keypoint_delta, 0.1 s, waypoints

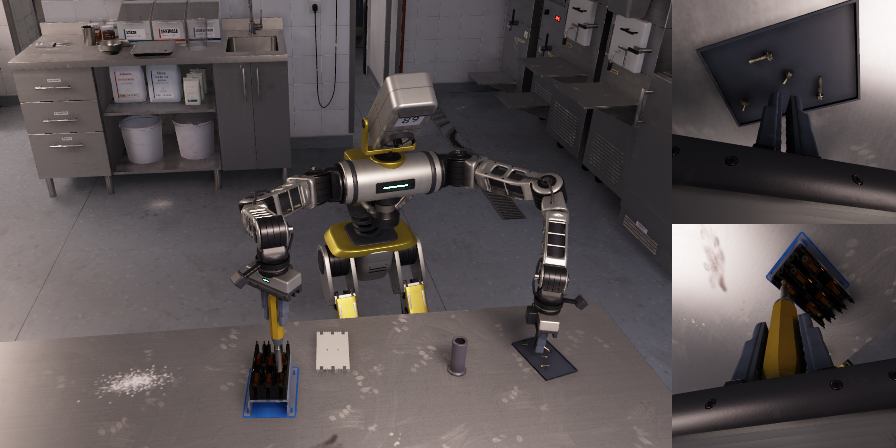R -129 834 1082, 0 100 0, -82 0 57, 30. L 519 1065 1256, -1 100 0, -14 0 -99, 7. Base. Camera 1864, 0 49 87, 100 0 0

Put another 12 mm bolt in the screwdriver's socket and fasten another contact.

R500499500476500518524500483 L501499504495500496507500502 B500500500
